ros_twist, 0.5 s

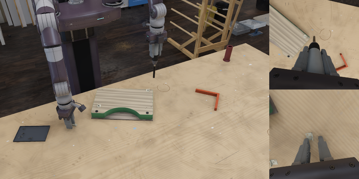R 514 -259 15, 0 0 -100, 80 -59 0, 24. L 468 241 253, 0 -1 -100, 0 100 -1, 32. Base. Camera 1415 -361 899, -70 35 -62, 46 89 -1

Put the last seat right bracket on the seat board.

right_twist: {linear: {x: 0.000, y: -0.001, z: 0.000}, angular: {x: 0.00, y: 0.00, z: 0.00}}
right_gripper: {position: 0.000}
left_twist: {linear: {x: 0.000, y: 0.000, z: 0.000}, angular: {x: 0.00, y: 0.00, z: 0.00}}
left_gripper: {position: 0.022}
cmd_vel: {linear: {x: 0.000, y: 0.000}, angular: {z: 0.000}}
